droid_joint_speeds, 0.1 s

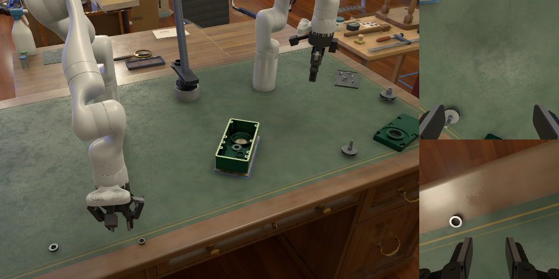R joints -19 51 -20 74 18 58 159, 630 -420 76, 0 0 -100, -31 -95 0, 35. L joints -7 9 -11 114 2 58 127, 383 313 224, -1 0 -100, -74 67 1, 85. Camera 1319 -482 829, -73 32 -60, 40 91 0

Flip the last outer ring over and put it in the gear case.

[-0.37, -0.01, 0.10, 0.12, -0.10, -0.13, -0.03, 0.59, 0.00, 0.00, 0.00, 0.00, 0.00, 0.00, 0.00, 0.00]
